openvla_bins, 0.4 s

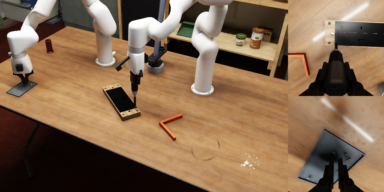R -677 -93 1853, 1 84 54, 99 -7 9, 8. L -42 -85 1565, -4 82 57, -47 -52 72, 30. Camera 1049, 0 -81 -58

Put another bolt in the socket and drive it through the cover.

128 128 128 128 128 128 26 128 129 130 128 128 128 0
